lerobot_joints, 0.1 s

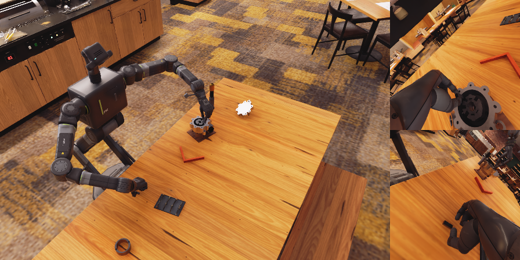R joints 65 51 -79 81 112 -67 -82, 454 -237 21, 0 0 -100, -16 99 0, 10, tips 17 29 106, 18 65 108, 6 43 74, -10 40 66, -22 39 60. L joints 74 73 -76 97 84 -47 6, 515 370 147, 1 -7 -100, -95 32 -3, 0, tips 16 -35 125, 17 -56 126, 7 -45 64, -10 -42 58, -21 -41 52. Torso joints 276. Base. Camera 1280 -867 1383, -42 61 -67, 84 55 -2
{"right_j1.pos": 64.7, "right_j2.pos": 51.3, "right_j3.pos": -78.7, "right_j4.pos": 80.9, "right_j5.pos": 111.9, "right_j6.pos": -66.9, "right_j7.pos": -81.7, "right_grip.pos": 11, "right_thumb_x.pos": 17.2, "right_thumb_y.pos": 28.7, "right_thumb_z.pos": 106.1, "right_index_x.pos": 17.5, "right_index_y.pos": 65.3, "right_index_z.pos": 108.1, "right_middle_x.pos": 6.0, "right_middle_y.pos": 43.1, "right_middle_z.pos": 74.2, "right_ring_x.pos": -9.7, "right_ring_y.pos": 40.3, "right_ring_z.pos": 65.9, "right_little_x.pos": -21.5, "right_little_y.pos": 39.5, "right_little_z.pos": 59.6, "left_j1.pos": 74.0, "left_j2.pos": 73.5, "left_j3.pos": -76.4, "left_j4.pos": 97.3, "left_j5.pos": 83.6, "left_j6.pos": -47.0, "left_j7.pos": 6.0, "left_grip.pos": 0, "left_thumb_x.pos": 15.9, "left_thumb_y.pos": -35.0, "left_thumb_z.pos": 124.7, "left_index_x.pos": 16.6, "left_index_y.pos": -55.8, "left_index_z.pos": 126.3, "left_middle_x.pos": 6.6, "left_middle_y.pos": -44.8, "left_middle_z.pos": 64.3, "left_ring_x.pos": -9.9, "left_ring_y.pos": -42.0, "left_ring_z.pos": 57.6, "left_little_x.pos": -21.3, "left_little_y.pos": -41.2, "left_little_z.pos": 52.3, "t1.pos": 275.8, "forward.pos": 0.0, "left.pos": 0.0, "turn_left.pos": 0.0}

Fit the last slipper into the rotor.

{"right_j1.pos": 64.7, "right_j2.pos": 51.3, "right_j3.pos": -78.7, "right_j4.pos": 80.9, "right_j5.pos": 112.0, "right_j6.pos": -66.9, "right_j7.pos": -81.7, "right_grip.pos": 11, "right_thumb_x.pos": 17.2, "right_thumb_y.pos": 28.8, "right_thumb_z.pos": 106.0, "right_index_x.pos": 17.5, "right_index_y.pos": 65.0, "right_index_z.pos": 108.0, "right_middle_x.pos": 6.0, "right_middle_y.pos": 43.3, "right_middle_z.pos": 74.5, "right_ring_x.pos": -9.7, "right_ring_y.pos": 40.4, "right_ring_z.pos": 66.0, "right_little_x.pos": -21.5, "right_little_y.pos": 39.5, "right_little_z.pos": 59.7, "left_j1.pos": 73.6, "left_j2.pos": 73.4, "left_j3.pos": -76.9, "left_j4.pos": 98.0, "left_j5.pos": 81.0, "left_j6.pos": -46.6, "left_j7.pos": 8.6, "left_grip.pos": 0, "left_thumb_x.pos": 17.2, "left_thumb_y.pos": -44.1, "left_thumb_z.pos": 121.8, "left_index_x.pos": 17.4, "left_index_y.pos": -46.6, "left_index_z.pos": 123.3, "left_middle_x.pos": 6.6, "left_middle_y.pos": -44.8, "left_middle_z.pos": 64.1, "left_ring_x.pos": -9.9, "left_ring_y.pos": -42.1, "left_ring_z.pos": 57.4, "left_little_x.pos": -21.1, "left_little_y.pos": -41.2, "left_little_z.pos": 52.2, "t1.pos": 275.8, "forward.pos": 0.1, "left.pos": 0.1, "turn_left.pos": 0.0}
